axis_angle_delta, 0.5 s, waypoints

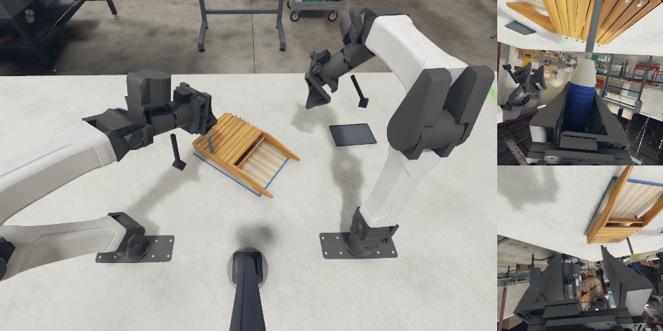R 448 -198 937, 19 62 -76, -96 29 -1, 70. L 344 99 956, 73 -54 -41, 59 81 -1, 37. Camera -90 -1 1392, 55 -1 -84, -2 -100 0

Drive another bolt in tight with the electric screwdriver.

right rotation: -0.45 0.61 0.65 0.2
left rotation: -0.17 -0.88 -0.45 0.7; gripper: 2.7
